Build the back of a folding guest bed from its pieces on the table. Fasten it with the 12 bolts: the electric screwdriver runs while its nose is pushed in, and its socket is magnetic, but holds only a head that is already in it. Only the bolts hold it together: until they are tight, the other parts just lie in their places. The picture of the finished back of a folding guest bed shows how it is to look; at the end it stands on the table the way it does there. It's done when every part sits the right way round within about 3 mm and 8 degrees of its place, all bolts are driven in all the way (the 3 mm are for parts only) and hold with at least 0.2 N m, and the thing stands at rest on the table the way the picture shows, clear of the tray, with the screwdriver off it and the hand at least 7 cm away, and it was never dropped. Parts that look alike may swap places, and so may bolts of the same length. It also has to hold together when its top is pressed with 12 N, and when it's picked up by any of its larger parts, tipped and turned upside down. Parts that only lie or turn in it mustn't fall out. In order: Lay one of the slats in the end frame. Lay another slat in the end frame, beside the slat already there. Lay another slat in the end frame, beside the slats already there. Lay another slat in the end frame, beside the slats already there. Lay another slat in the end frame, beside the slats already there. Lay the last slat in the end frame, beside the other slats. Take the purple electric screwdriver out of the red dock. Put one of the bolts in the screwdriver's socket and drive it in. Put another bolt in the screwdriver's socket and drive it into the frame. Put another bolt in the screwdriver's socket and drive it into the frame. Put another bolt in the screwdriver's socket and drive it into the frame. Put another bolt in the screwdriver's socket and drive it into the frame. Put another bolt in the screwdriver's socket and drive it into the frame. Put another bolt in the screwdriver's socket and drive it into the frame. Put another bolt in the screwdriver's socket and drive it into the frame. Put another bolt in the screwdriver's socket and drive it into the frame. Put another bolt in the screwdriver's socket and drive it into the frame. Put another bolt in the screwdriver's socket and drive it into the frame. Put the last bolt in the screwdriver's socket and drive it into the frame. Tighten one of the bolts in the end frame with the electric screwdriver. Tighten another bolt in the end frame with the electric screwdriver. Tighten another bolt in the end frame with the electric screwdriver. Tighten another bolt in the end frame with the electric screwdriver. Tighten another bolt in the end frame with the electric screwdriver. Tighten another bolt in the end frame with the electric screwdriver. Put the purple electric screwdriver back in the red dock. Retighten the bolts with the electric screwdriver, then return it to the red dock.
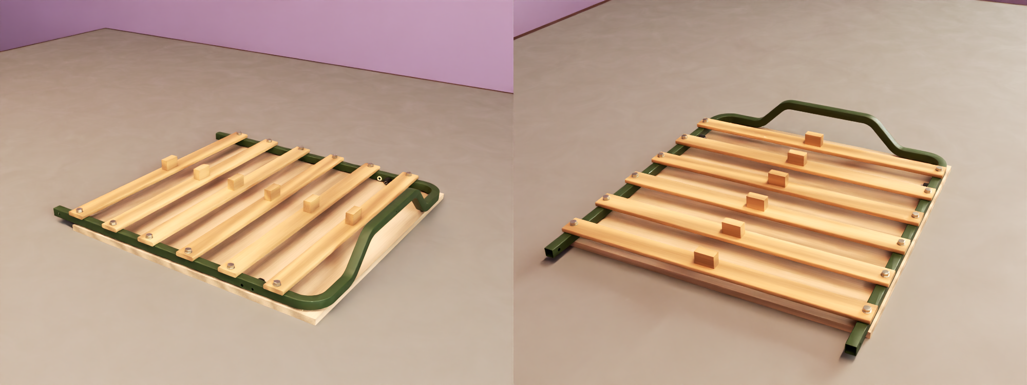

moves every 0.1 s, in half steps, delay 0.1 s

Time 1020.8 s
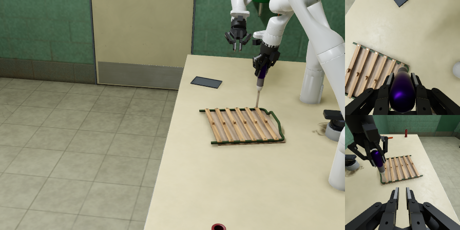C528 R572651710492556417401501510015e645562771 L596662670490597520586498552036e601557582

L500508500
L502510498
L502512498
L500512498
L500512498
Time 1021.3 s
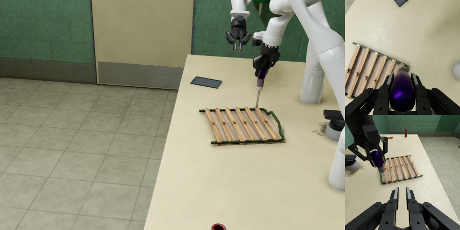C528 R572651710492556417401501510015e645562771 L596663670489597520586499552036e602557582

L500514496
L502514496
hold
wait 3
L500508498
L500504500
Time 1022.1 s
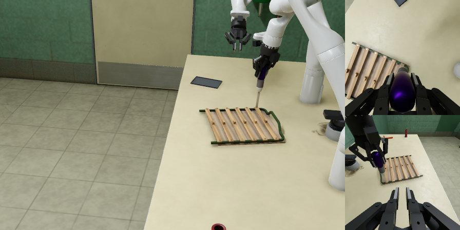C528 R572651710492556417401501510015e645562771 L596664670490597520586498552036e601557582

L500500500
L500500500
hold
hold
hold
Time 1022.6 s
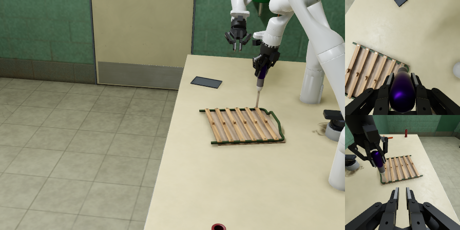C528 R572651710492556417401501510015e645562771 L595663670490597520586498552036e601557582

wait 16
L496502498502500498500e487506495
L491500495504500496500
L479502488509500487500
L463502478514500476500
L453504471517500470500
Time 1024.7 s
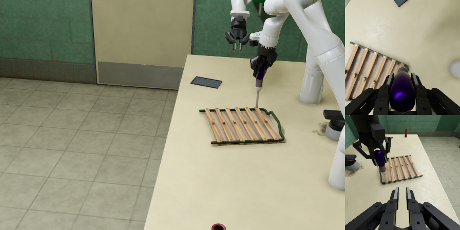C528 R572651710492556417401501510015e645562771 L592663668497597524585490551036e597558578

L454508469519500470500
L455510473517500470500
L455514475515500472500
L464512480512500477500
L479506488508498485500
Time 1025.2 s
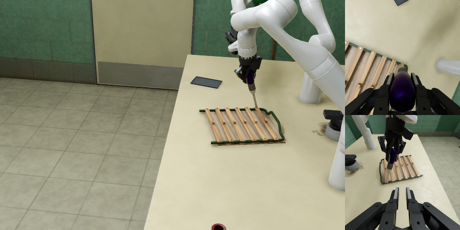C528 R572651710492556417401501510015e645562771 L580666661524589540578458547036e575568558

L491498495
L496492496
L491484495
L487472493
L491462495
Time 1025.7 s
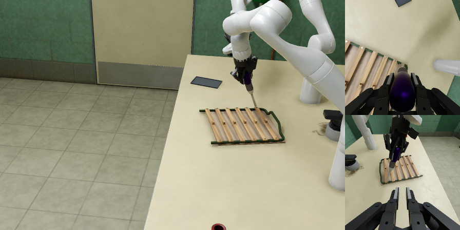C528 R572651710492556417401501510015e645562771 L577665659527586542576454546036e571572553

L496456498498500502500
L503460506495502509500e524476514
L510474517490502517500
L517488524484500524500
L521494528483500530500
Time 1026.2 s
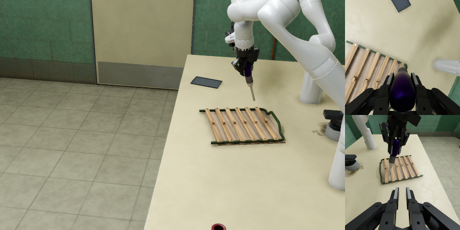C528 R572651710492556417401501510015e645562771 L577656660522590539579460547036e576567555

L521496526481500532500
L521498526481500532500
L516502522485500528500
L514508519488500521500
L507516511492500515500
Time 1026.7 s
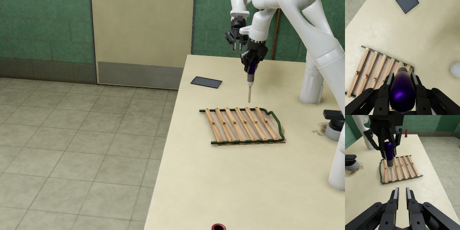C528 R572651710492556417401501510015e645562771 L583656667495597523586493551036e593559573

L503522506
L500520502498500502500
hold
hold
hold
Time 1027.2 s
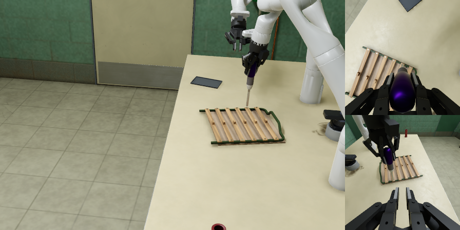C528 R572651710492556417401501510015e645562771 L584661669490598520586498551036e596559579

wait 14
L500500500
hold
L500502500
L500504498
L500504498
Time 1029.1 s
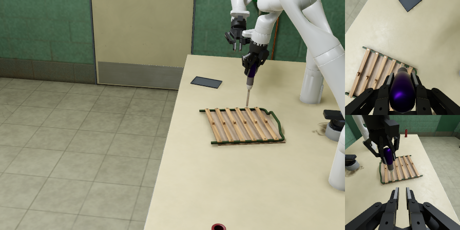C528 R572651710492556417401501510015e645562771 L584661669490598520586498551036e596559579

L500504500
L500502500
hold
L500500500
L500500500
L500502500
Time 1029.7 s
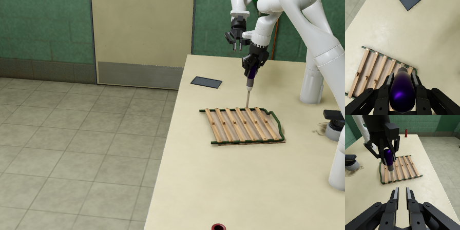C528 R572651710492556417401501510015e645562771 L584662668490598520586498551036e595560579

L500504500
L502506500
L502510498
L502512498
L502512498
L502514498
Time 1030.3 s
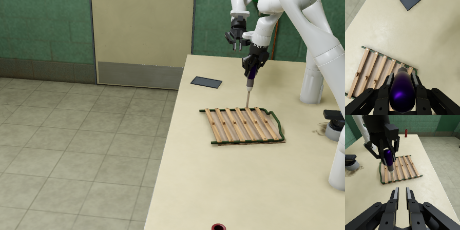C528 R572651710492556417401501510015e645562771 L584663668490598520586498551036e596559580

L502514498
L500512496
hold
hold
L502512498
